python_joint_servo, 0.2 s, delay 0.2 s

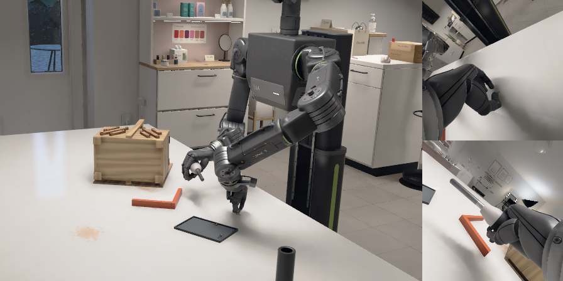R joints 5 9 -60 110 -50 -71 68, 425 38 66, 51 4 -86, 86 -4 50, 0, tips 13 38 102, 17 47 104, 5 28 97, -11 39 103, -24 40 91. L joints 74 54 -114 97 116 -62 -112, 352 224 11, 0 -1 -100, 76 65 0, 3, tips 15 -28 91, 15 -51 92, 6 -36 62, -8 -34 55, -18 -33 50. Torso joints 728. Base. Camera 1152 1484 622, -47 -84 -26, -88 48 4
right.servo_j([0.086, 0.150, -1.041, 1.919, -0.879, -1.239, 1.182])
right.gripper.move(0.000)
right.move_thumb(0.013, 0.038, 0.102)
right.move_index(0.017, 0.047, 0.104)
right.move_middle(0.005, 0.028, 0.097)
right.move_ring(-0.011, 0.039, 0.103)
right.move_little(-0.024, 0.040, 0.091)
left.servo_j([1.289, 0.937, -1.987, 1.698, 2.027, -1.086, -1.952])
left.gripper.move(0.003)
left.move_thumb(0.015, -0.028, 0.091)
left.move_index(0.015, -0.051, 0.092)
left.move_middle(0.006, -0.036, 0.062)
left.move_ring(-0.008, -0.034, 0.055)
left.move_little(-0.018, -0.033, 0.050)
torso.move(0.728)
base.move(0.000, 0.000, 0.000)

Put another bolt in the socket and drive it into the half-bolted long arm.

right.servo_j([0.085, 0.151, -1.040, 1.918, -0.878, -1.239, 1.183])
right.move_thumb(0.012, 0.050, 0.097)
right.move_index(0.017, 0.038, 0.102)
right.move_middle(0.005, 0.027, 0.097)
right.move_little(-0.024, 0.039, 0.091)
left.servo_j([1.311, 0.912, -1.996, 1.688, 2.045, -1.087, -1.941])
left.move_index(0.015, -0.050, 0.092)
left.move_middle(0.006, -0.036, 0.061)
left.move_ring(-0.008, -0.034, 0.056)
torso.move(0.729)
